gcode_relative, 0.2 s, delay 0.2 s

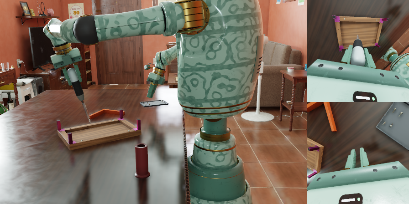R 397 -257 89, 32 19 -93, -6 -97 -22, 14. L 536 202 250, -16 -20 -97, -75 -61 25, 32. Base. Camera -227 1250 483, 36 -90 -26, -93 -37 -3

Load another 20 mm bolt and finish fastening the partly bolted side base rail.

T1 G91 G1 X0.9 Y-43.0 Z-4.6 A-1.2 B4.8 C-10.2 S9.7
T2 G91 G1 X17.2 Y7.7 Z1.0 A2.7 B-2.9 C-6.6 S22.0
